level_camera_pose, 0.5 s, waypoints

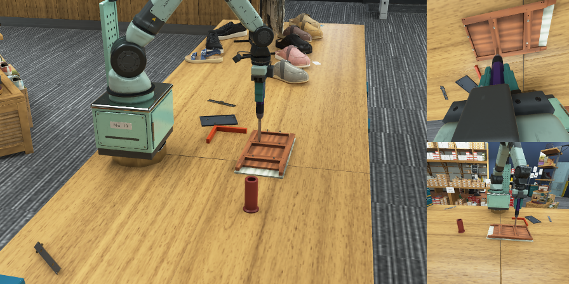R 156 696 1855, 0 100 0, -25 0 -97, 27. Camera 901, -1 43 90, 100 1 0
R539674714500600500475500403027

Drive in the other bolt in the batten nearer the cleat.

R539676714500600500475500403000
